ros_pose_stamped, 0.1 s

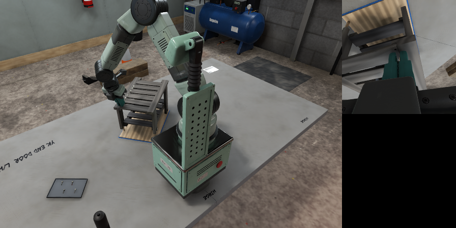R 410 90 983, 17 -29 -94, 86 51 0, 6. Camera -491 473 1644, 63 -48 -61, -62 -79 -2
pose: {position: {x: 0.4102, y: 0.0901, z: 0.9826}, orientation: {x: 0.485, y: 0.858, z: -0.084, w: 0.148}}
gripper: {position: 0.0060}

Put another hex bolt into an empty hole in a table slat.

gripper: {position: 0.0210}
